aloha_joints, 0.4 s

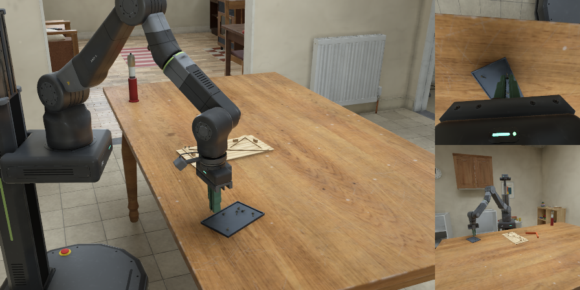R joints 33 57 71 3 52 119, 522 -371 801, 4 2 -100, -45 90 0, 6. Torso joints 432. Base. Camera 491 -1420 1420, 3 92 -39, 100 -3 0
[0.579, 0.996, 1.235, 0.050, 0.904, 2.070, 0.06, 0.432, 0.000, 0.000, 0.000]

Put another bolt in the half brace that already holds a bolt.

[0.588, 0.915, 1.340, 0.381, 0.894, 1.721, 0.00, 0.432, 0.000, 0.000, 0.000]
